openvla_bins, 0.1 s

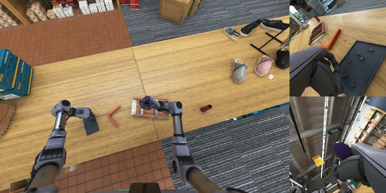R -34 65 597, -83 42 -37, -39 -91 -16, 0, tips 35 64 103, 21 39 66, 5 38 66, -11 34 62, -26 31 59. L -449 170 865, 0 36 93, -100 4 -1, 1, tips 16 -35 109, 22 -57 110, 5 -44 74, -11 -40 66, -27 -38 60. Base. Head 0 69. Camera 1645, 0 -36 -93

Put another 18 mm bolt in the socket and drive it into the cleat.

128 128 128 128 128 128 0 128 128 128 128 128 128 128 128 128 128 128 128 128 128 128 128 130 131 128 128 128 2 128 128 128 128 128 128 128 128 128 128 128 128 128 128 128 128 128 128 128 128
